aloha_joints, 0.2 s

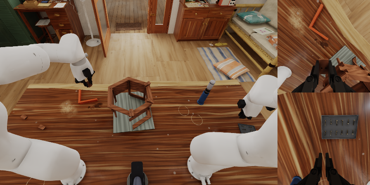R joints -5 -14 -44 149 -28 39 76, 296 -624 119, -4 -16 -99, -98 22 0, 8. L joints 14 -8 -7 126 -1 63 54, 483 277 231, 0 0 -100, 72 -70 0, 21. Camera -83 -3 804, 64 -2 -77, -4 -100 0
[0.244, -0.147, -0.114, 2.191, -0.020, 1.094, 0.939, 0.24, -0.095, -0.247, -0.759, 2.596, -0.486, 0.686, 1.320, 0.09]

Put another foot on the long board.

[0.286, -0.109, -0.035, 2.141, -0.007, 1.108, 1.191, 0.00, -0.108, -0.105, -0.877, 2.591, -0.425, 0.523, 1.142, 0.10]
